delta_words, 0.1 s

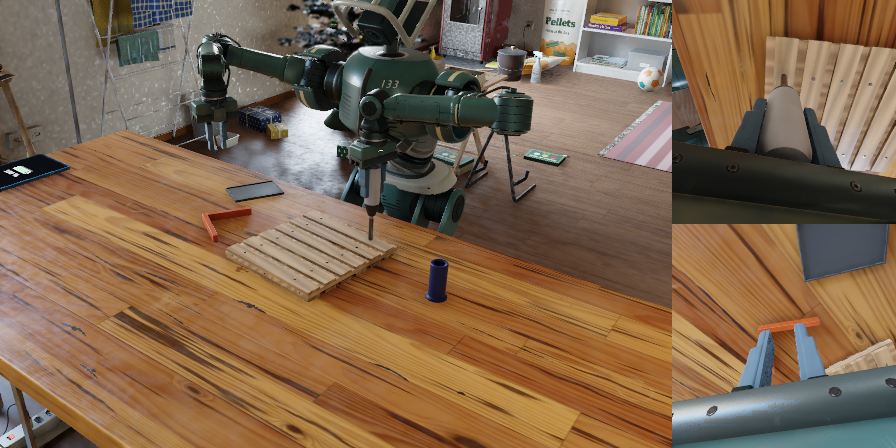R -301 648 1720, 1 100 0, 90 -1 43, 23. L 100 670 1497, 1 100 -1, -78 0 -63, 37. Base. Camera 1592, 1 45 89, 100 -2 0

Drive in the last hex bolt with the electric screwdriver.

R right 0 L down 4 near 1 tipaway 0 close 36
